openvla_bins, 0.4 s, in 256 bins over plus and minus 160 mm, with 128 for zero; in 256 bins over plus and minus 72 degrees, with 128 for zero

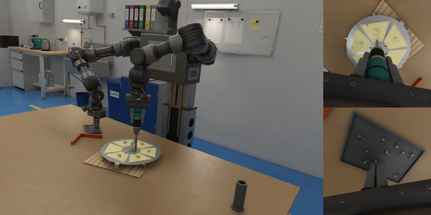R -406 123 1625, -8 96 27, -86 -20 47, 2. L -113 59 1199, -7 96 26, -99 -4 -14, 36. Base. Camera 1353, 7 -96 -26

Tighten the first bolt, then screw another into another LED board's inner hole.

128 128 128 128 128 128 0 128 131 131 128 128 128 0 128 128 128
